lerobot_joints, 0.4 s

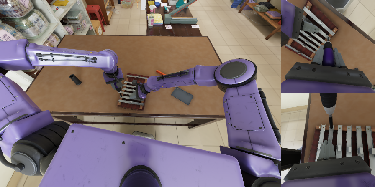R joints 102 4 46 92 1 -23 96, 403 134 52, -18 67 -72, 97 26 0, 1. L joints 133 54 43 127 -54 -81 114, 404 214 170, 2 1 -100, -51 86 0, 31. Torso joints 727. Base. Camera 113 12 664, 47 9 -88, 19 -98 0
{"right_j1.pos": 101.8, "right_j2.pos": 4.1, "right_j3.pos": 46.0, "right_j4.pos": 92.0, "right_j5.pos": 0.6, "right_j6.pos": -22.9, "right_j7.pos": 95.7, "right_grip.pos": 1, "left_j1.pos": 133.2, "left_j2.pos": 54.4, "left_j3.pos": 43.0, "left_j4.pos": 127.1, "left_j5.pos": -53.9, "left_j6.pos": -81.5, "left_j7.pos": 114.2, "left_grip.pos": 33, "t1.pos": 726.9, "forward.pos": 0.0, "left.pos": 0.0, "turn_left.pos": 0.0}

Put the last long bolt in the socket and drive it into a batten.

{"right_j1.pos": 101.3, "right_j2.pos": 3.5, "right_j3.pos": 45.7, "right_j4.pos": 91.3, "right_j5.pos": 0.6, "right_j6.pos": -22.9, "right_j7.pos": 95.7, "right_grip.pos": 6, "left_j1.pos": 134.9, "left_j2.pos": 54.3, "left_j3.pos": 43.4, "left_j4.pos": 126.6, "left_j5.pos": -51.2, "left_j6.pos": -83.0, "left_j7.pos": 113.7, "left_grip.pos": 22, "t1.pos": 726.8, "forward.pos": 0.0, "left.pos": 0.0, "turn_left.pos": 0.0}
